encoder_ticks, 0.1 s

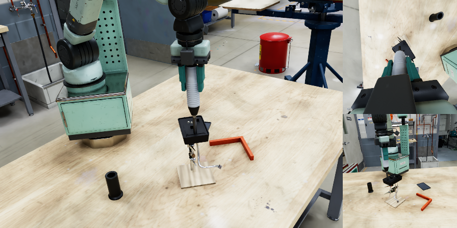R joints -42 30 5 83 -3 67 68, 368 350 358, 0 0 -100, -34 -94 0, 35. Camera 1174 269 727, -87 2 -49, 7 99 -9
1566,2393,2108,2996,2016,2807,2821,35

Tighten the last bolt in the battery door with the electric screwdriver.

1566,2395,2107,3001,2015,2802,2823,0
